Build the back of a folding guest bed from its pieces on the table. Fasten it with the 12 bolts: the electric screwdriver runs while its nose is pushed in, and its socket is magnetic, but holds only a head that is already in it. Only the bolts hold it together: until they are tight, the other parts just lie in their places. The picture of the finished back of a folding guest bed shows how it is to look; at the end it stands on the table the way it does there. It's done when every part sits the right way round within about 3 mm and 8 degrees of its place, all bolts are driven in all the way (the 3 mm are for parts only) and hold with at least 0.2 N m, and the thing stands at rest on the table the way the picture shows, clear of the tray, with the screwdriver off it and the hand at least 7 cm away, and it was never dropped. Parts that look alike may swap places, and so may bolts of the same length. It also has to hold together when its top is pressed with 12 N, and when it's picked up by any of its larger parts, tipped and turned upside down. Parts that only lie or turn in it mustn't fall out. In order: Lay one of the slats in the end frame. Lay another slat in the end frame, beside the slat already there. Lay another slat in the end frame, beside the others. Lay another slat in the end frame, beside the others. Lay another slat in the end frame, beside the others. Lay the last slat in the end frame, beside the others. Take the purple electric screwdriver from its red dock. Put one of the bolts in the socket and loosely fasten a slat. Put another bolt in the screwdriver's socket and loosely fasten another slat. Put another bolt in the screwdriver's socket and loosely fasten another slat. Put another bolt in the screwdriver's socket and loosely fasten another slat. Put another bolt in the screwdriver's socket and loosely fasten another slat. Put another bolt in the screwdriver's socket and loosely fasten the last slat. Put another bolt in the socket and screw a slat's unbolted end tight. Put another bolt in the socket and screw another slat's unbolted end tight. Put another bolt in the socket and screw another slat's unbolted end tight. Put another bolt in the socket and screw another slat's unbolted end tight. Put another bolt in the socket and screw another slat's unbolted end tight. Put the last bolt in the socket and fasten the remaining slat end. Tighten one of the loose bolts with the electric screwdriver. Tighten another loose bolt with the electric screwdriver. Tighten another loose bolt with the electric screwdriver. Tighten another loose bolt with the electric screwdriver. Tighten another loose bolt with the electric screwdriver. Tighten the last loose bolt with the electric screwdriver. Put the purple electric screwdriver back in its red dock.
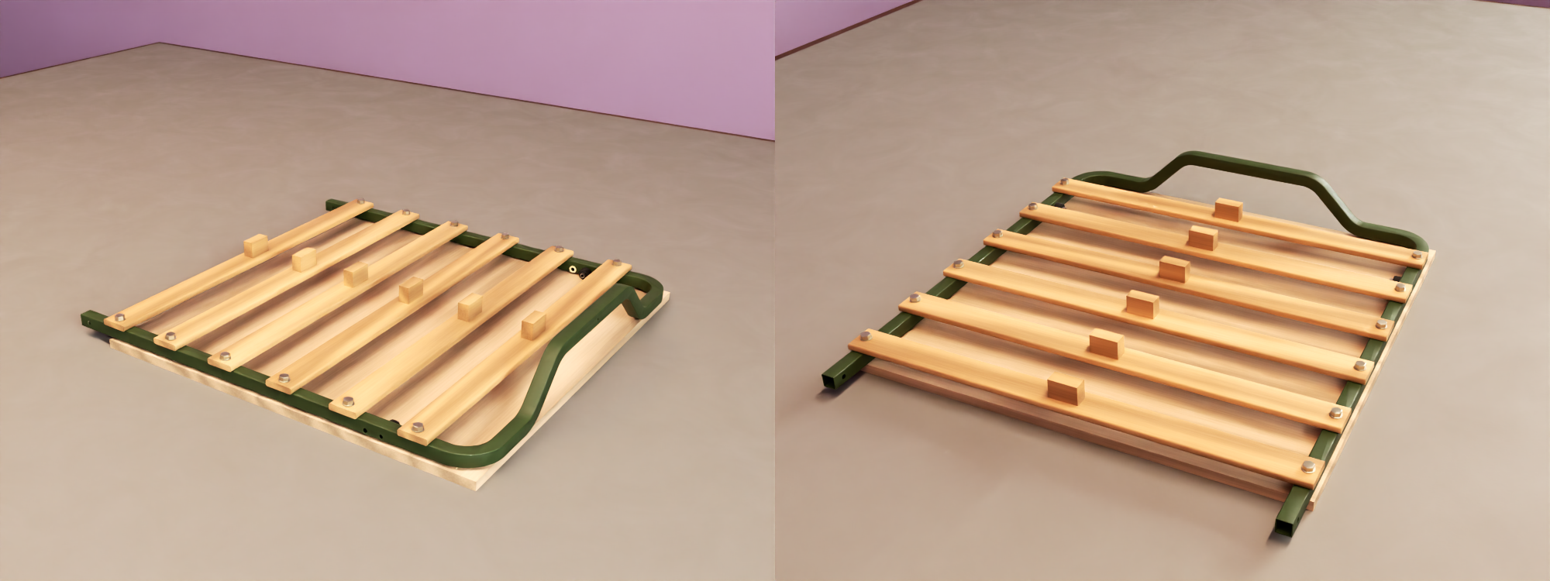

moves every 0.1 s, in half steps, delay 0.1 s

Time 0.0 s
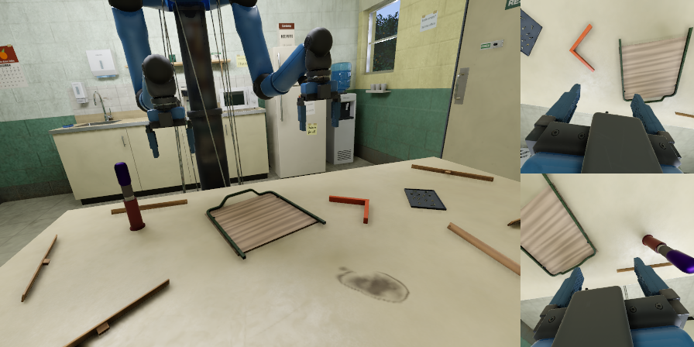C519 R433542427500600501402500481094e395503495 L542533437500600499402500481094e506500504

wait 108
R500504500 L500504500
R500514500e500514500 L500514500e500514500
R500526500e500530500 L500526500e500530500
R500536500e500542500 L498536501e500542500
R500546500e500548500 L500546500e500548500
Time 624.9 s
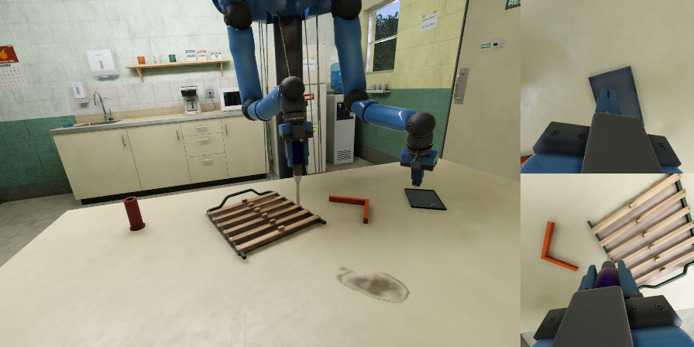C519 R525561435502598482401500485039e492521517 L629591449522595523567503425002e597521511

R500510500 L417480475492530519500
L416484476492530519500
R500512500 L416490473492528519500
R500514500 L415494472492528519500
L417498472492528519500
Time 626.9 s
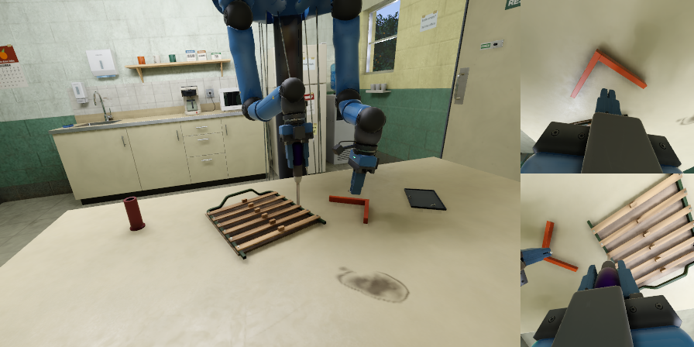C519 R525562435502598482401499485039e492521517 L569587431485599499498499400002e588521510

hold
hold
hold
hold
hold
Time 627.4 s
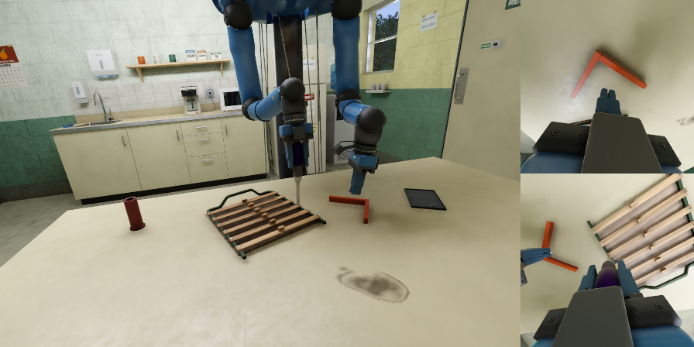C519 R525562435502598482401499485039e492521517 L569587431485599499498499400002e588521510

hold
hold
hold
hold
hold
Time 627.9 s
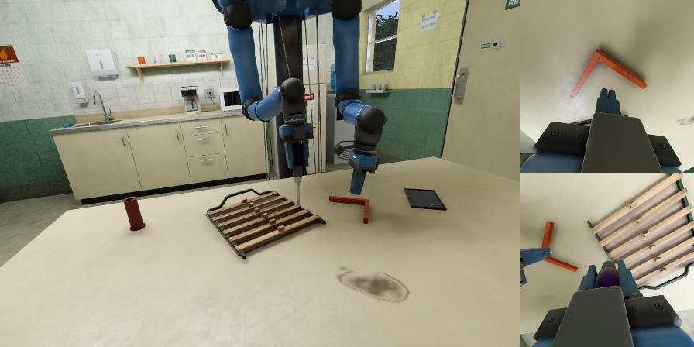C519 R525562435502598482401499485039e492521517 L569587431485599499498499400002e588521510

hold
hold
hold
hold
R500506500
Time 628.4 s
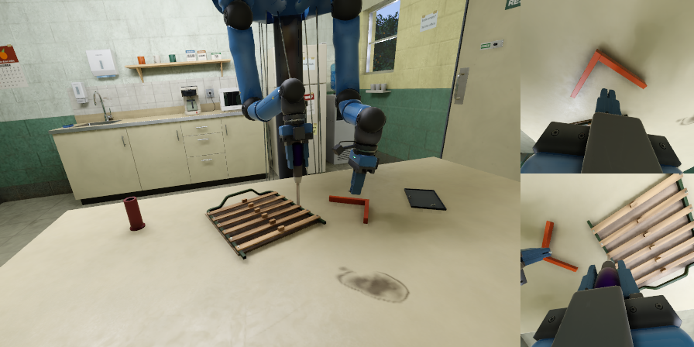C519 R525562435502598482401499485039e492521517 L569587431485599499498499400002e588521510

R500500500
R500498500
R500498500
R500498500
hold
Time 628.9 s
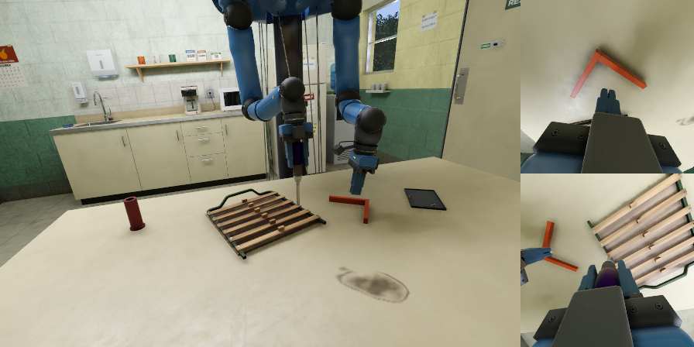C519 R525562435502598482401500485039e492521517 L569587431485599499498499400002e588521510

hold
R500500500
hold
hold
hold
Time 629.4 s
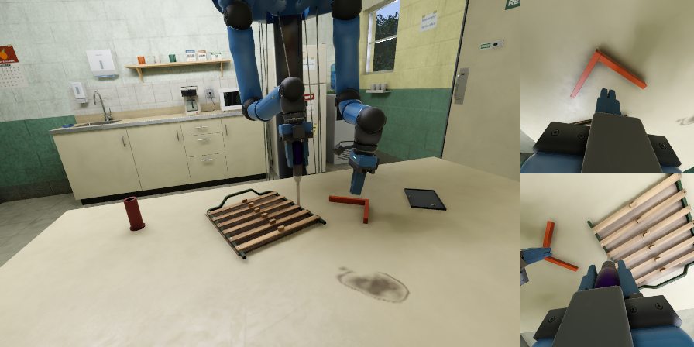C519 R525561435502598482401500485039e491521517 L569587431485599499498499400002e588521510

hold
hold
R498500501
R493500501501500494500
R486500499501500489500
R480500498502500483500
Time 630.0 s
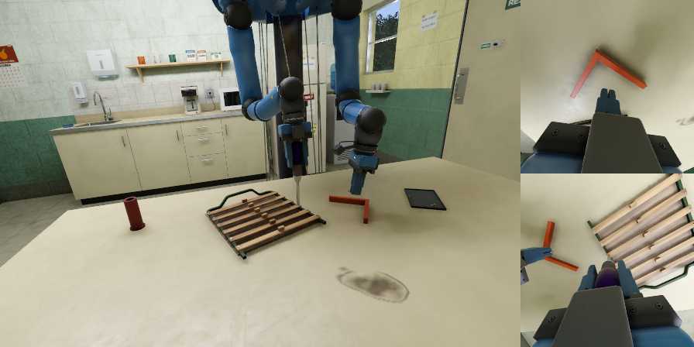C519 R524561435504598482401501485039e491522518 L569587431485599499498499400002e588521510

R476502499502500480500
R473502499502500477500
R469504497502500475500
R466506497504500473500
R467508498503500472500
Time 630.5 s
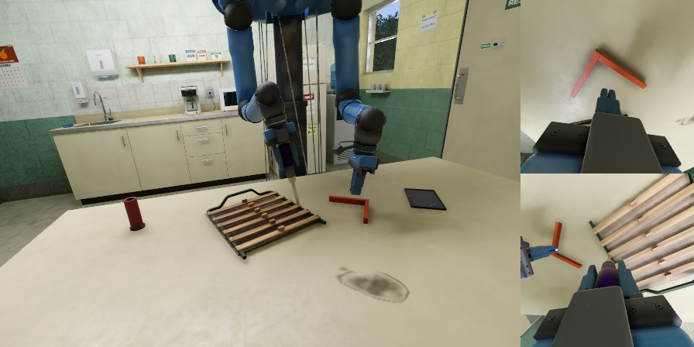C519 R517562434524596485404522485039e487522520 L569587431485599499498499400002e588521510

R469508500502500475500
R476508499503500479500
R486502499
R497496500502500499500
R500492500
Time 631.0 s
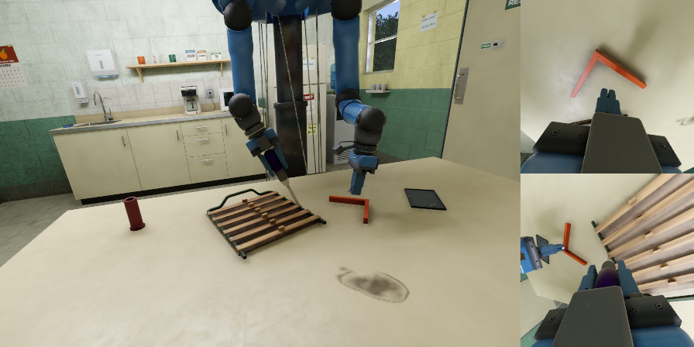C519 R510564433544589487411542486039e484522521 L569587431485599499498499400002e588521510

R497490500
R494486499
R492484496
R491482495
R493482495
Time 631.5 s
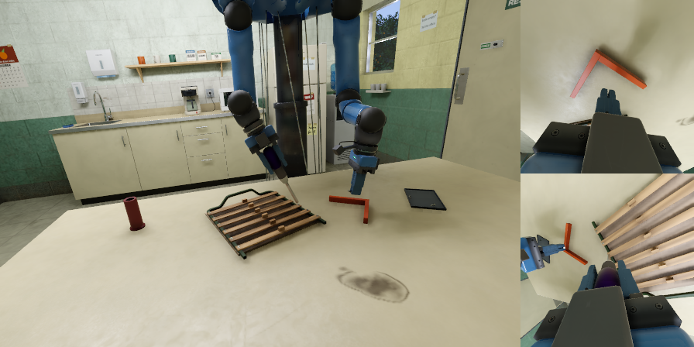C519 R509562433544589487410542486039e483522520 L569587431485599499498499400002e588521510

R497488497
R499494498
hold
hold
hold
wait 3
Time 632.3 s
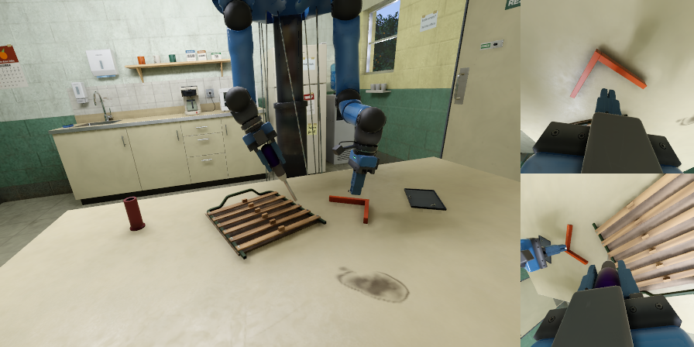C519 R508559432544589487410542486039e483522518 L569587431485599499498499400002e588521510

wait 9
R503496500497500497500
R517494499495496494500
R533492496491490489500
R553490492485486481500
R567486494482484476500
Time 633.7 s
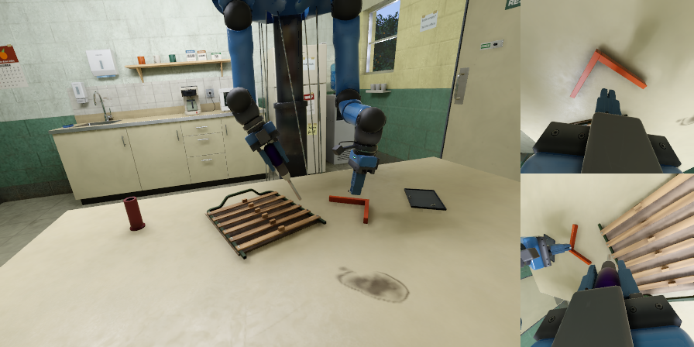C519 R512559431548587486413545481039e483522519 L569587431485599499498499400002e588521510

R571486496481482474500
R569486495480482475500
R566486495481482477500
R557486497485484479500
R542490497489488483500
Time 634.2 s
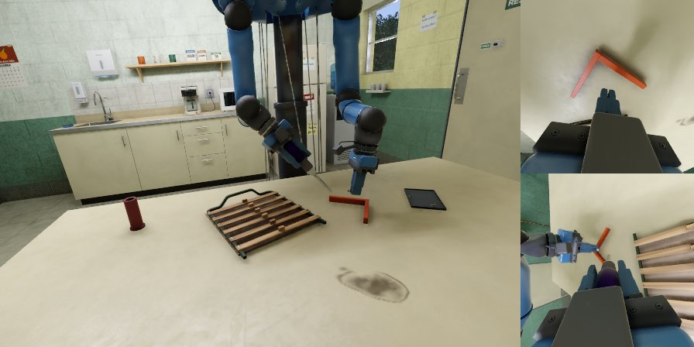C519 R531556430569570482430558459039e485522520 L569587431485599499498499400002e588521510

R526494497492494491500
R512494498496498495500
hold
hold
hold
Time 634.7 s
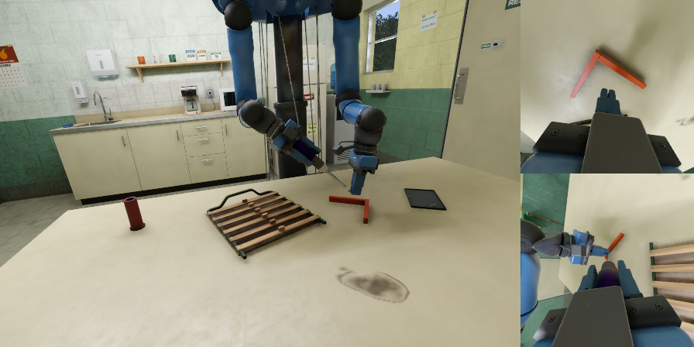C519 R537554429576563482437561452039e485522520 L569587431485599499498499400002e588521510

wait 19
L498494501
L497490503
L494490502
L491490502
L490490500
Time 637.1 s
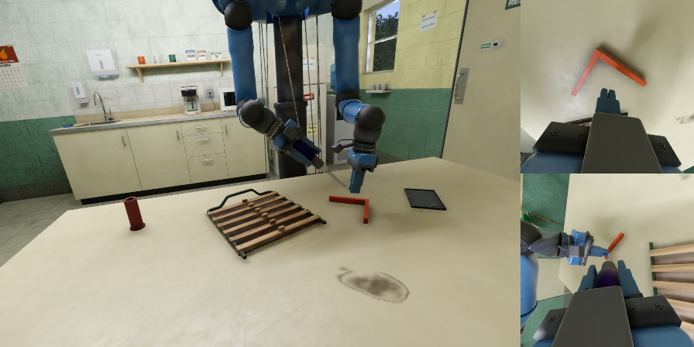C519 R537554429576563482437561452039e485522520 L568586431485599499498499400002e588521510

L493490501
L496492501
L496496501
hold
L497498500
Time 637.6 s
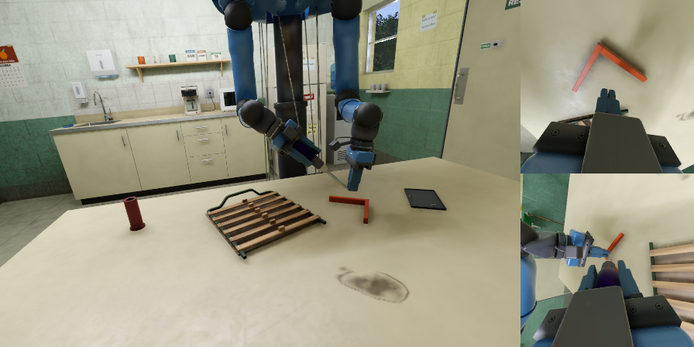C519 R537554429576563482437561452039e485522520 L567584431485599499498499400002e588521510

L498496501
L498496501
hold
L500498503
L500496503
L501496502
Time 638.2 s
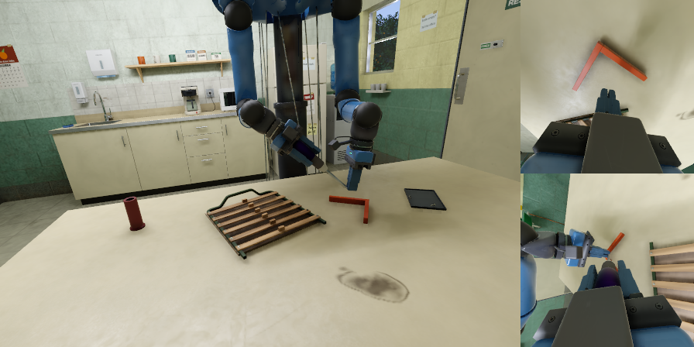C519 R537554429576563482438562452039e485522520 L566583431485599499498499400002e588521510

L500496497
L499498496
L497498500
R500500503 L497498503
L498498504
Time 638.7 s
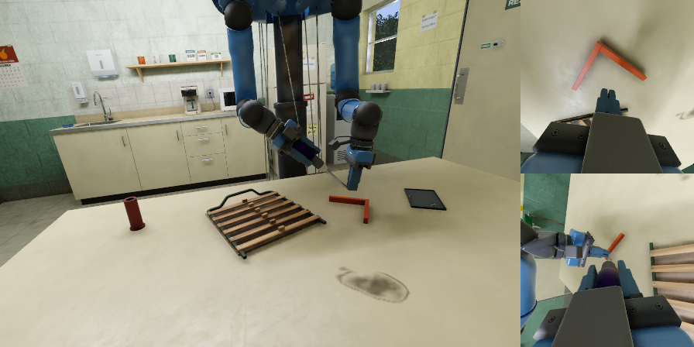C519 R537554429576563482438561452039e485522520 L566583431485599499498499400002e588520510

L500496503
L500496500
hold
R500500500510510500500 L499498498
R500500500521522501500
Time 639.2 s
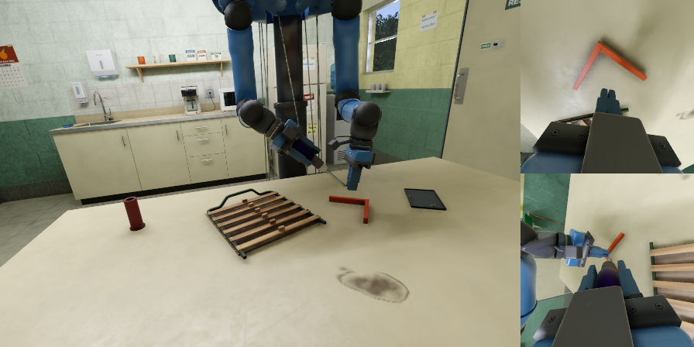C519 R537554429576563482437562453039e485522520 L566583431485599499498499400002e588521510

R500500500526526500500 L498498501
R500502500527526498500
R500502500527528498500
R500502500527528498500
R497502500527528498500
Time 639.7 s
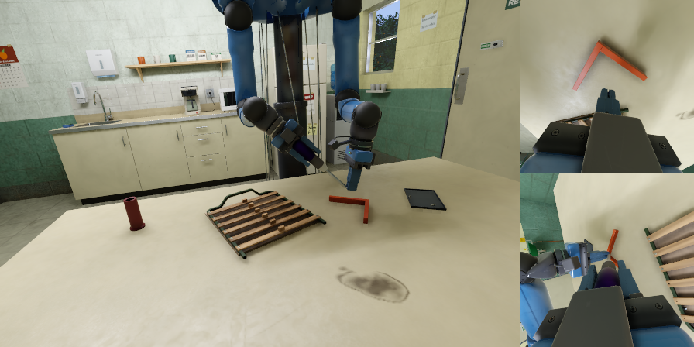C519 R536555429571568480430570487039e485522521 L566583431485599499498499400001e588521510

R497502500527528498500
R500502500527526498500
R500502500527526498500
R498502501527528498500
R500502503527528498500
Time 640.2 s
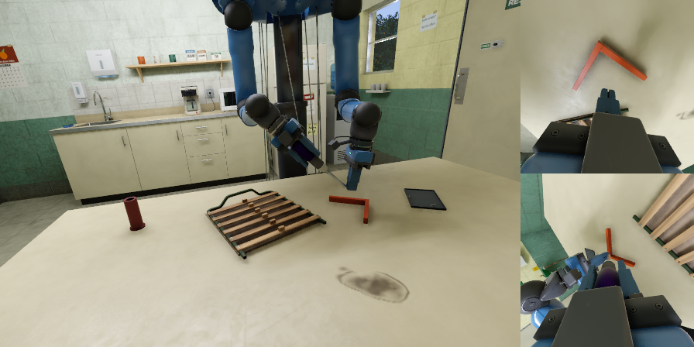C519 R536556429566572481432569524039e486522520 L566583431485599499498499400001e588521510

R500500503526526500500
R500500500526524500500
R500500500507506499500 L497496500
R502498499486486501500
R503498500478480502500
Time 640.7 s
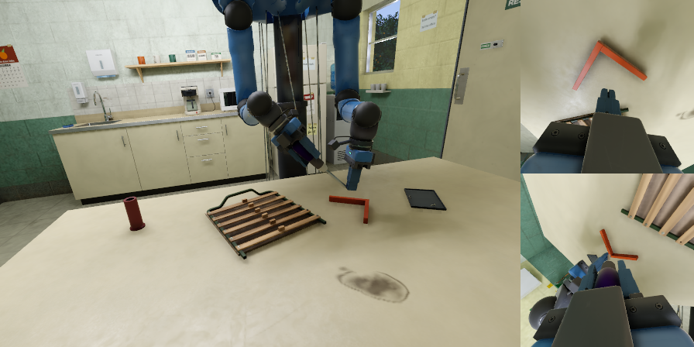C519 R535556429564575482437564544039e486522518 L566583431485599499498499400001e588521510

R503498500483482501500
R501500502490490500500
L498496501
hold
hold
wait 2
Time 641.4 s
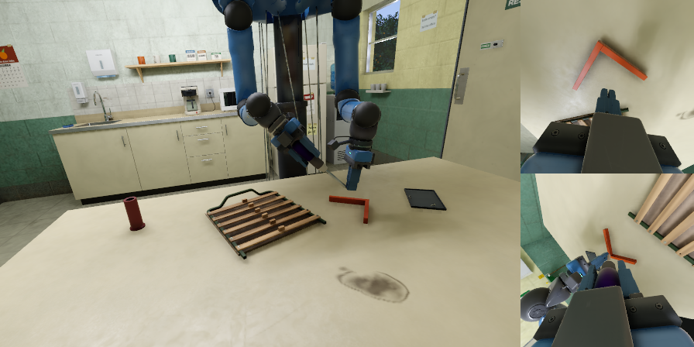C519 R535556429565573481433568531039e486522520 L566583431485599499498499400002e588521510

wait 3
L500496500
L503498500
L504498499
hold
L500498500
L496500501
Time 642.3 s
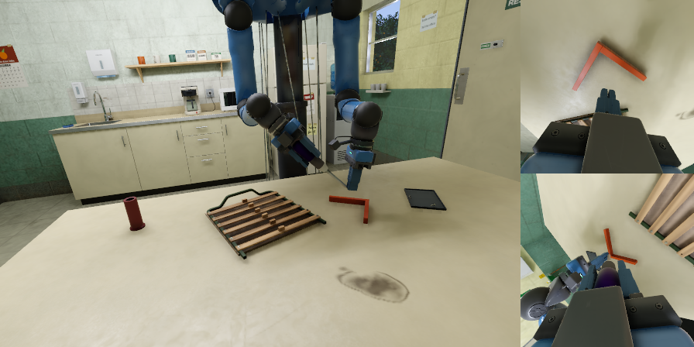C519 R536556429566573481434568531039e486522520 L566583431485599499498499400002e588521510

L497498503
R500498500 L501496504
L503494503
L503494497
L500498497
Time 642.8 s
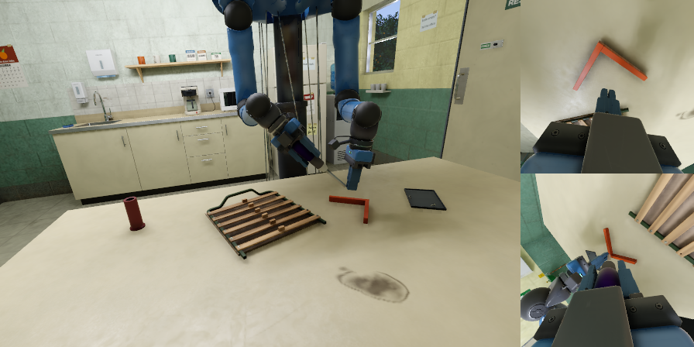C519 R536556429566573481433568531039e486522519 L566583431485599499498499400002e588521510

L496502498
L497500503
hold
L500496503
L502496499
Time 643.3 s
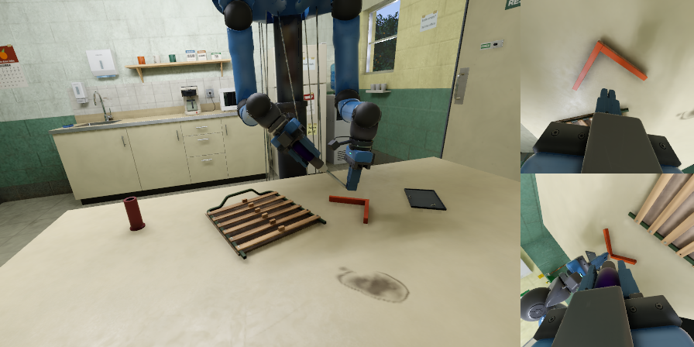C519 R536556429565573481433568531039e486522519 L566583431485599499498499400002e588521510

hold
L499498498
hold
R501498502498498501500 L498498501
R501498502490490500500 L500498503
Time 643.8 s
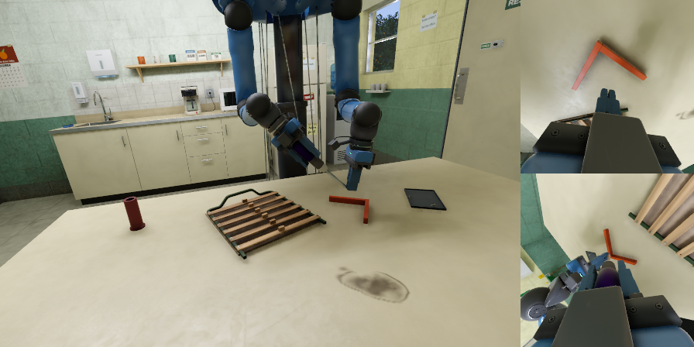C519 R536556429565573481433568531039e486522520 L566583431485599499498499400002e588520509

R503498500480478501500
R503498500474474503500
R503496500473474502500 L498496501
R501498502473474502500
R503498500473472502500 L498498501
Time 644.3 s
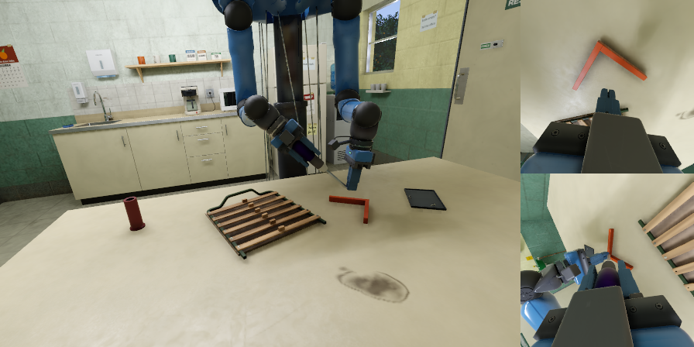C519 R536555429569569480430571502039e485522520 L566583431485599499498499400001e588521510

R503498500471472503500
R503498500471474503500
R501498502473474502500
R501498502473474502500
R504498502473474502500 L498496501
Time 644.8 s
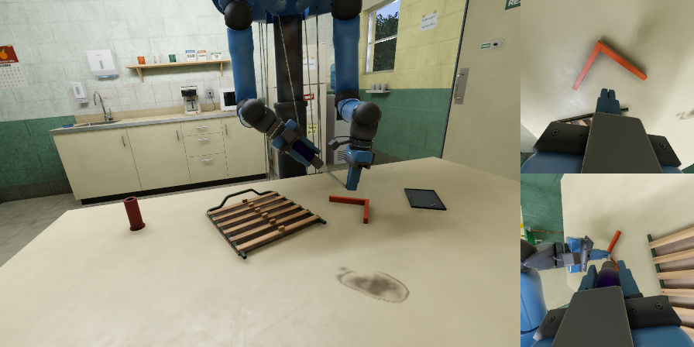C519 R537555429574564481434566465039e485522520 L566583431485599499498499400001e588521510

R504498502474474503500
R503498503473474504500
R503498503473474502500
R501500502490492500500
R500500500513514500500
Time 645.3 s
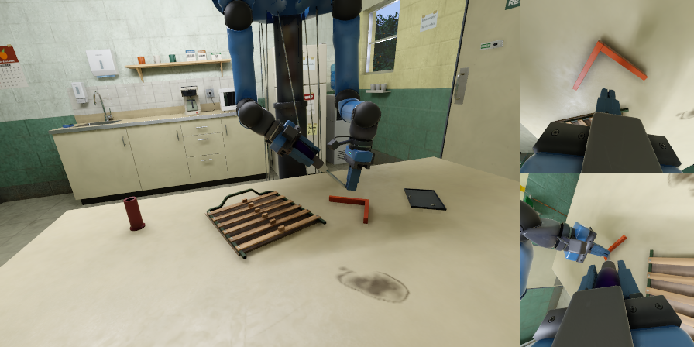C519 R537554430578560484445554436039e485522519 L566583431485599499498499400001e588521510

R500500497521520501500
R502500499518516500500
R500500500510510500500
hold
hold
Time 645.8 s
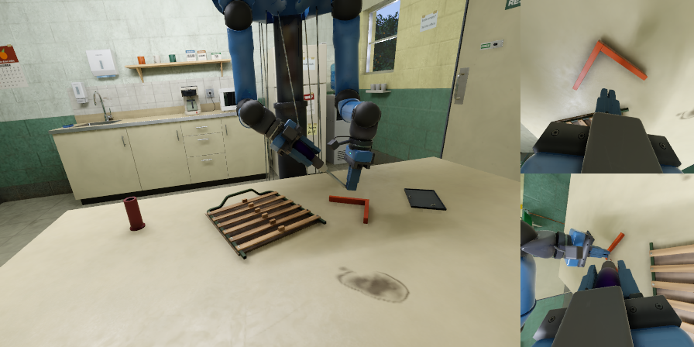C519 R537554429576563482438561451039e485522520 L566583431485599499498499400002e588521510

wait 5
R501500502
hold
L503502500
L510508500
L517516499
R498496501501500502500 L520522499
L514516499
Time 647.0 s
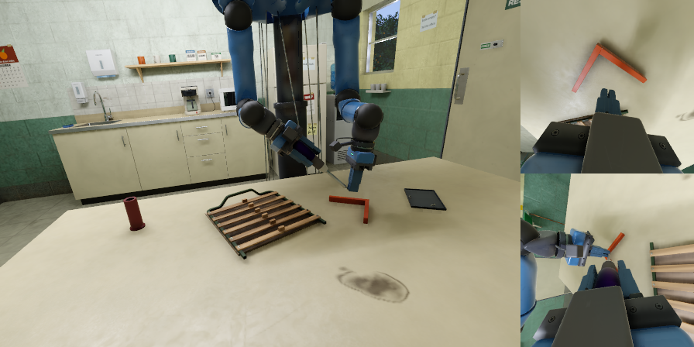C519 R537555430576563482438561451039e485522520 L568585431485599499498499400002e588521510

L507508499
R500500500
R497500500 L498500501
hold
R497498500
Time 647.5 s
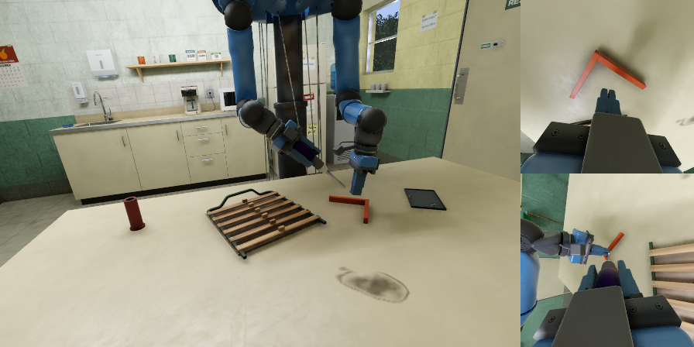C519 R537555429575563482437561451039e485522520 L569587430485599499498499400002e588520509

hold
R500498500
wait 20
L497496503
L493492504
L490492503
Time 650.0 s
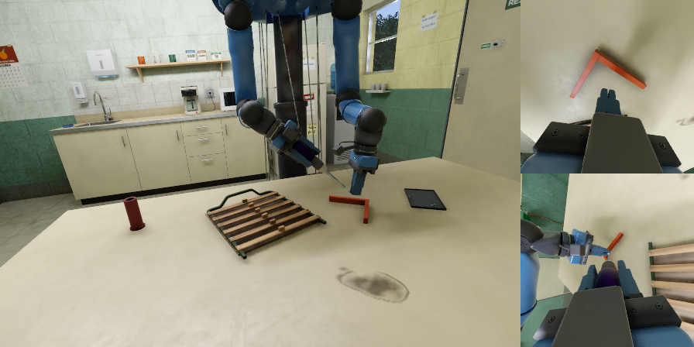C519 R537555429575563482437561451039e485522519 L569587431485599499498499400002e588520509

L488492502
L491492502
L496490501
L497492500
L497496500
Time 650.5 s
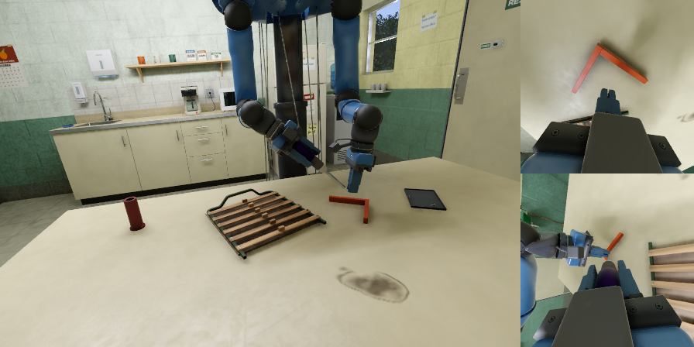C519 R537555429575563482437561451039e485522519 L567585431485599499498499400002e588521510

L496496501
hold
L498498501
L498498501
L497498503
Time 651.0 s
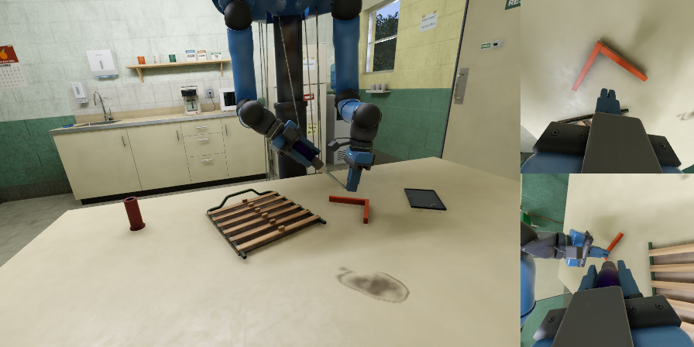C519 R537555429575563482437561451039e485522519 L566584431485599499498499400002e588521510

L497498503
L498496501
L500494500
L499496498
L497498497
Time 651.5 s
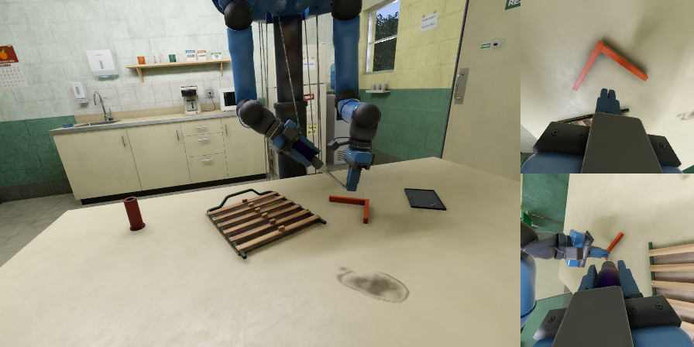C519 R537555429576563483438561451039e485522519 L566584431485599499498499400002e588521510

hold
L498496501
hold
hold
L499496498
R501500502502502499500
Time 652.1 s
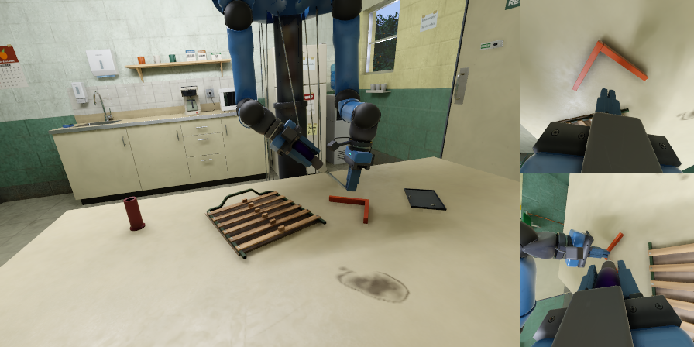C519 R536555429576563482438561451039e485522519 L566584431485599499498499400002e588521510

R501502502512510498500 L499496498501500502500
R500502500523520499500 L497496500
R500502500527526498500
R500504500527528498500
R501502502527528498500
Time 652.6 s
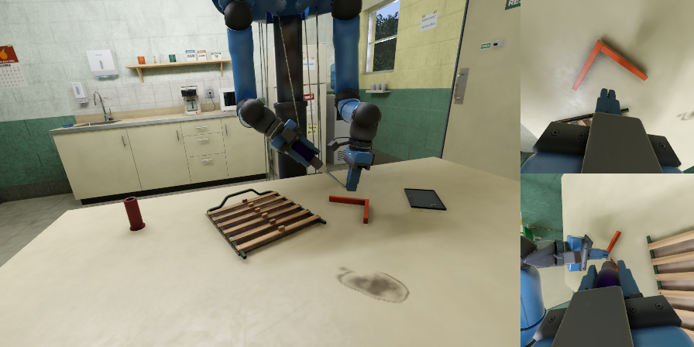C519 R536555429573565481432567469039e485522520 L566584431485599500498500400002e587520509

R501502502528528500500
R501502502530528499500
R500504503529528497500
R500504503527528498500 L496498501
R500504503527528498500
